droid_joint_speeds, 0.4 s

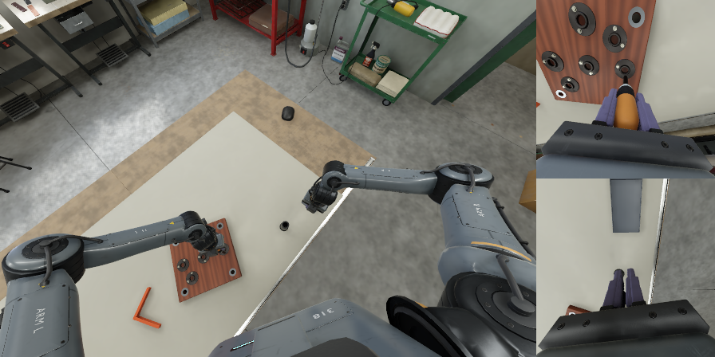R joints 48 54 -86 111 -68 -33 10, 320 -250 231, 0 1 -100, -77 -64 -1, 9. L joints 69 32 -126 101 -51 -18 -25, 280 197 166, -16 3 -99, -4 -100 -3, 31. Torso joints 677. Base. Camera 213 -17 1024, 34 -11 -93, -30 -95 0

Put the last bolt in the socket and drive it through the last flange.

[0.06, 0.00, -0.07, 0.02, 0.02, 0.02, 0.03, 0.90, -0.15, 0.27, 0.01, 0.37, 0.26, -0.65, -0.13, 1.00, -0.004, 0.000, 0.000, 0.000]
